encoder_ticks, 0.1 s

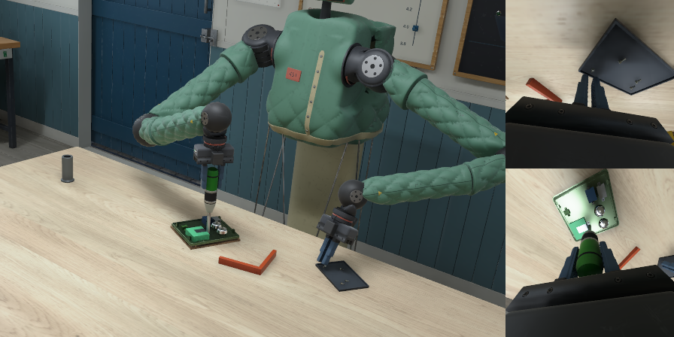R joints 54 21 -58 108 60 -114 16, 688 28 189, 0 0 -100, -82 57 0, 36. L joints 21 73 -50 127 44 -59 41, 589 381 32, 41 -11 -91, 26 96 0, 8. Torso joints 716. Base. Camera 2083 1066 898, -79 -51 -35, -57 82 9
2660,2283,1387,3274,2735,756,2226,36,2286,2879,1485,3490,2545,1382,2510,8,716,0,0,2048

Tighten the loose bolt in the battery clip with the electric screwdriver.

2660,2283,1387,3274,2735,756,2226,26,2286,2879,1485,3490,2545,1382,2510,9,716,0,0,2048
